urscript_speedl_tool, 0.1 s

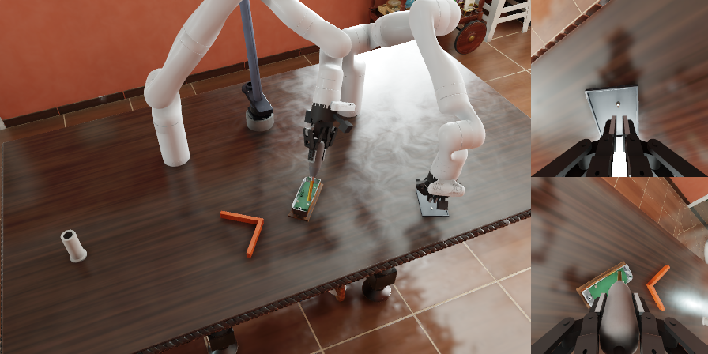R 108 965 1068, -17 87 -47, -68 -45 -58, 35. L 448 1079 991, 4 97 26, -99 0 16, 8. Camera 1132, -3 70 71, 100 4 0

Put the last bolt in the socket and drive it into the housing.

speedl(in_tool([0.000, 0.000, 0.000, 0.00, 0.00, 0.00]), a=5) # right
rq_move(179) # right
speedl(in_tool([0.000, 0.000, 0.000, 0.00, 0.00, 0.00]), a=5) # left
rq_move(230) # left
